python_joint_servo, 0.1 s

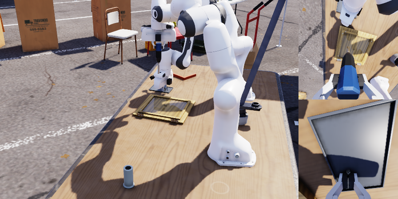R joints -34 33 33 139 -54 22 -117, 509 -294 16, 0 0 -100, -28 -96 0, 2. L joints 7 19 46 94 -14 72 -25, 499 -101 369, 0 -1 -100, -98 -18 1, 32. Camera 34 1705 901, 25 -87 -43, -96 -28 0
right.servo_j([-0.587, 0.568, 0.584, 2.425, -0.938, 0.378, -2.040])
right.gripper.move(0.002)
left.servo_j([0.121, 0.335, 0.795, 1.643, -0.239, 1.262, -0.435])
left.gripper.move(0.032)

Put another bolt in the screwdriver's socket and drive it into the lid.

right.gripper.move(0.000)
left.servo_j([0.121, 0.334, 0.795, 1.642, -0.239, 1.264, -0.435])
left.gripper.move(0.000)
